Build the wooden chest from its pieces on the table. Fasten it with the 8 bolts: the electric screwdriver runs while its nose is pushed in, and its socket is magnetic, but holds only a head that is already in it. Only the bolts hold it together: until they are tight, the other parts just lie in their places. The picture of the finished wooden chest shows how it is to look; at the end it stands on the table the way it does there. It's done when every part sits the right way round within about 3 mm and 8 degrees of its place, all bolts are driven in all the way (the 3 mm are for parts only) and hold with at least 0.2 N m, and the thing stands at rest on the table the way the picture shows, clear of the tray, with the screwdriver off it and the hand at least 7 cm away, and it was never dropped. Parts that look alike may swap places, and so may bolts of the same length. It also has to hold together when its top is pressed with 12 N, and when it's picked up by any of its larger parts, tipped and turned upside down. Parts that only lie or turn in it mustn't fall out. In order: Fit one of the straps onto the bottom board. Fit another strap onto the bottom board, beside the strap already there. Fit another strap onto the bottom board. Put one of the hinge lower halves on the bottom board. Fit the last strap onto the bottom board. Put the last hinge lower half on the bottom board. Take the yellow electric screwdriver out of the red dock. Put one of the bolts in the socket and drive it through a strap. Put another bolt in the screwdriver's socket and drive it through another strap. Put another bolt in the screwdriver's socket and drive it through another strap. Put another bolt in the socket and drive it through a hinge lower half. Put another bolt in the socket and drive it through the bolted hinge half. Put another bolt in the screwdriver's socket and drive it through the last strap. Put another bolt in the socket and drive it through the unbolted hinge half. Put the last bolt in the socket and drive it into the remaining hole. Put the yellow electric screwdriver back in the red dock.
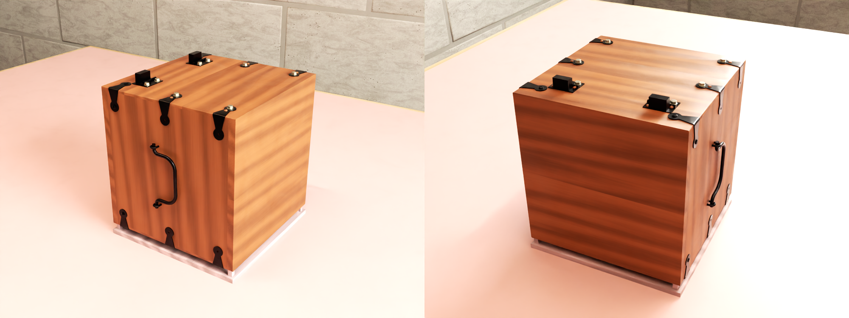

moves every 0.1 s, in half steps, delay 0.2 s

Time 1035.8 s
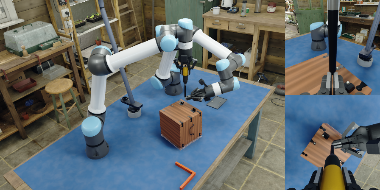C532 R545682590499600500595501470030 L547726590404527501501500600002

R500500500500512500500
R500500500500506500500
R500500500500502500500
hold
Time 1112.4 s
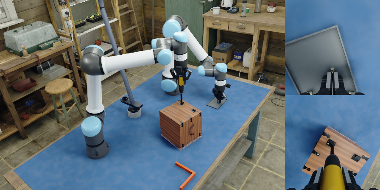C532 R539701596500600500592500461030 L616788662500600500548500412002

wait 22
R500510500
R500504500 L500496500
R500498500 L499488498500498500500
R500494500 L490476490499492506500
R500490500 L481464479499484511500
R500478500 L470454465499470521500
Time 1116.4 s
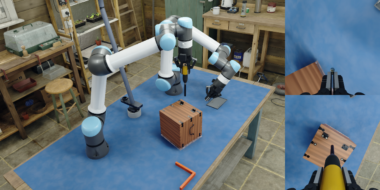C532 R544680590499600500592501461030 L585756627439579497579561504002

L451458442547460535500
L452456444554462534500
L453456445556464533500
L453456445556468530500
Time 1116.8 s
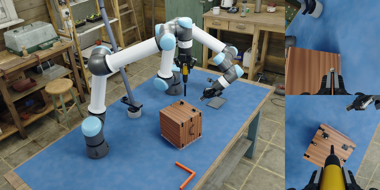C532 R544680590499600500592500461030 L573747614422563499555568548002

L453458445557470529500
L453458445562472528500
L455462448561474527500
L456464453555476523500
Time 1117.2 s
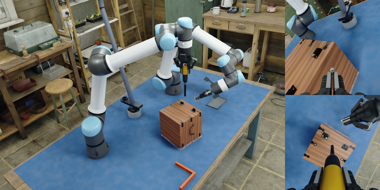C532 R544680590499600500592500461030 L563737603411546501526548584002

L458466459549480521500
L461474469538486516500
R500498500 L464484480526492511500
L474490489512496506500
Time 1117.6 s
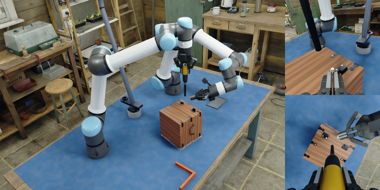C532 R544680590499600500592500461030 L554729593405530502505511599002

L485496497
hold
L497498500
hold
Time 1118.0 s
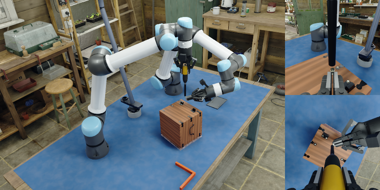C532 R544680590499600500592500461030 L548726590403525501501499600002

hold
hold
hold
hold
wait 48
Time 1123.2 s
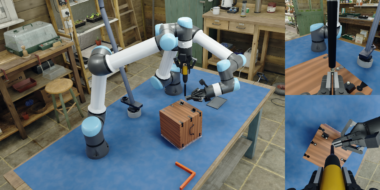C532 R544680590499600500592500461030 L548726590403525501501500600002

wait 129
R500498500500502500500
R500500500500506500500
R503504500500510500500
R503504500500514500500
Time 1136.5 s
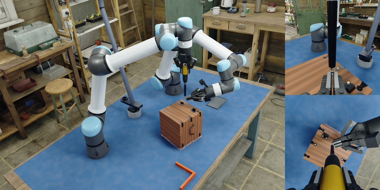C532 R544680590499600500592500460030 L548726590403525501501500600002

R500502500500514500500
R500502500500512500500
R500502500500510500500
R500504500500510500500
